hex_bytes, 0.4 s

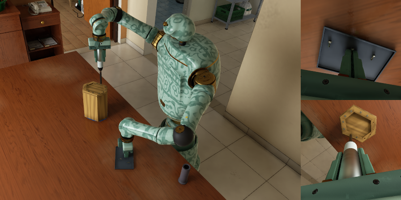R -207 763 1292, 1 100 0, -97 1 -26, 31. L -27 1118 936, 0 100 0, 17 0 -98, 2. Base. Camera 1133, 6 62 78, 100 -9 0

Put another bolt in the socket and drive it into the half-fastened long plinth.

7FA7F881F800800800FFF7FE7FE7C0800800800F2C800800800
